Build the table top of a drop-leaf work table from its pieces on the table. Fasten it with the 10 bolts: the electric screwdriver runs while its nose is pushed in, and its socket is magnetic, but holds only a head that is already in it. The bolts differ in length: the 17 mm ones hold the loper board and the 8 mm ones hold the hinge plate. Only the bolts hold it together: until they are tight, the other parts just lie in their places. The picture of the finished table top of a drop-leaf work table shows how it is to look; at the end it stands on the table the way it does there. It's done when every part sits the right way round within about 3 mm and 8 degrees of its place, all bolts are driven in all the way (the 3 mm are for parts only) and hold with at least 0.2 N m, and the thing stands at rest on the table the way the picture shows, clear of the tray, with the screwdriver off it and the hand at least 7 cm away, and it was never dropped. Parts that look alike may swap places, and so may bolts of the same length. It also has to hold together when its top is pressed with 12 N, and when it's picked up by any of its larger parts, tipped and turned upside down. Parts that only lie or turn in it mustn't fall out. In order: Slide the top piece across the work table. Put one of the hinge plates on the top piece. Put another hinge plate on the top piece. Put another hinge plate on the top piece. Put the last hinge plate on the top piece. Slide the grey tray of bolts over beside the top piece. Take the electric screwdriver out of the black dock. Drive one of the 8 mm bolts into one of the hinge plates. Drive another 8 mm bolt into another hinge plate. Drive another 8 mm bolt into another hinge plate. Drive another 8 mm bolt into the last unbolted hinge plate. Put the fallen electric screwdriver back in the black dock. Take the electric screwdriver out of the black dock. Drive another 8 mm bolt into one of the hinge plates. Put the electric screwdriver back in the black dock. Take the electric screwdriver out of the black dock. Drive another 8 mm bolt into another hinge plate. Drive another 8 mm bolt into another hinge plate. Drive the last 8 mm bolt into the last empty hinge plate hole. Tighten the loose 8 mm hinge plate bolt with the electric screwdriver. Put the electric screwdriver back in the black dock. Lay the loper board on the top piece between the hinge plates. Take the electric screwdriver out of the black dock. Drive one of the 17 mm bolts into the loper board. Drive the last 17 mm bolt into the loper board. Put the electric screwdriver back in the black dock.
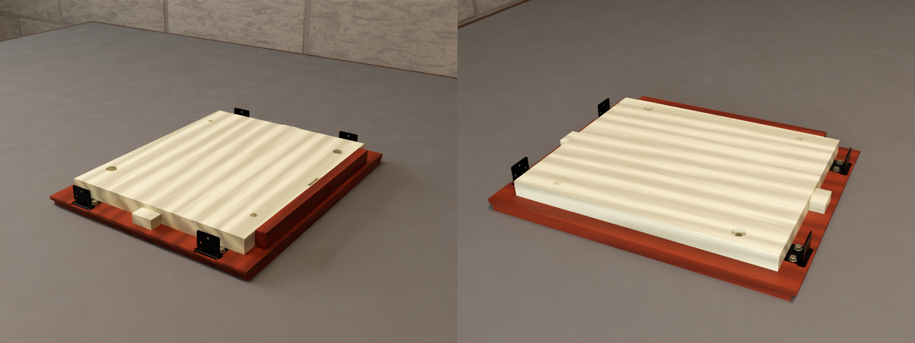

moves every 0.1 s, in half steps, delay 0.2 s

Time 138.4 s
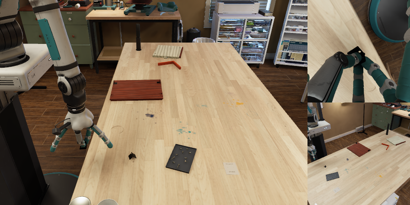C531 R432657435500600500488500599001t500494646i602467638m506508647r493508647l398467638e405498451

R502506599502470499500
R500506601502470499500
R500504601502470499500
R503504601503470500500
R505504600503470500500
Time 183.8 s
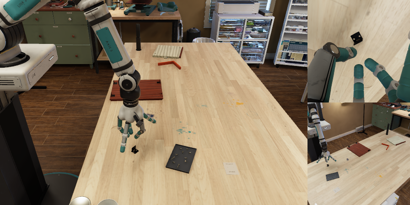C531 R476667457499600500416500554022t500481646i613463629m511515646r489515647l388463630e428515466

R502552493500516500500
R500556494500516500500
R499544496
R497530497499504498500
R497520497
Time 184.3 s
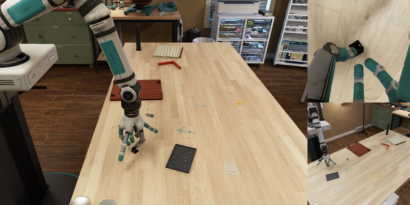C531 R476680456499600500422499563022t500481646i613463629m511515646r489515647l388463630e433524465

R499514498
R497508500
hold
hold
Rt500501500m499499500r501498500l499500499
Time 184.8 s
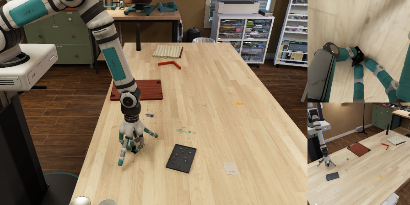C531 R476684456500600500423500564022t500481646i613463629m511515646r489515647l388463630e436528464

Rt500504500m497497500r503496500
Rt500504501r503496500
Rt500504501m497496500r503496500
Rt500504500m497496500r503496500
Rt500506500m497496500r503495500
Rt500505500m497496500r504495500
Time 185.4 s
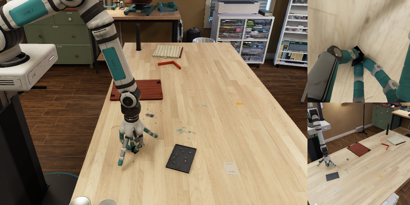C531 R476684456500600500423500564012t500486647i613463629m508512647r492511647l389464631e436528464

Rt500505500m497495500r505494502
Rt500506500m496495501r505495501
Rt500503499m495494501r505495499
Rt500503497i497501502m496497496r505494494l499500499
Ri495502504l501501501
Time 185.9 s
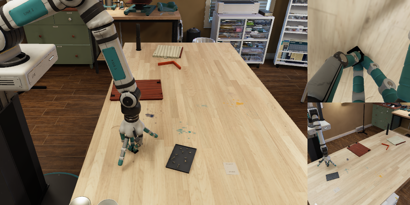C531 R476684456500600500423500564002t500493648i613463629m507507649r494507651l389464631e436528464

Ri494502505r505496495l502501502
Rl502500502
Ri496501503
Ri496501503l501500501
Ri496501503
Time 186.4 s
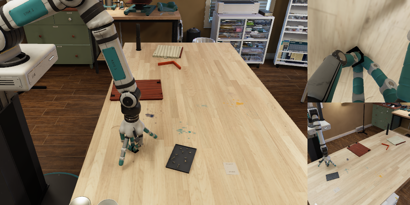C531 R476684456500600500423500564001t500492646i606466635m507507647r494506649l393465634e436528464

hold
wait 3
R499488498
R499476498
R500460500
R500446500
